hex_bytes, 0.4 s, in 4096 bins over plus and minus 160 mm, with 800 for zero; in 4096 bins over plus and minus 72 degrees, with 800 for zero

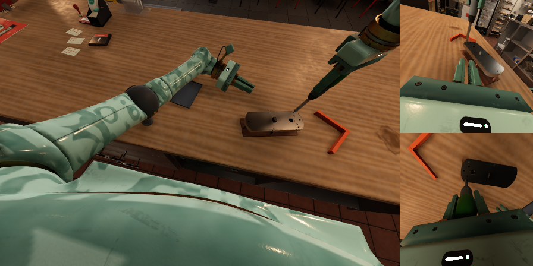R 358 289 281, 0 100 0, -92 0 -40, 35. L 190 392 366, 87 20 -45, -46 0 -89, 9. Base. Camera 485, 0 91 41, 100 0 0

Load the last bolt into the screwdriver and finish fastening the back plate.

80B7FB833800800800C63800800800800800800E9C800800800
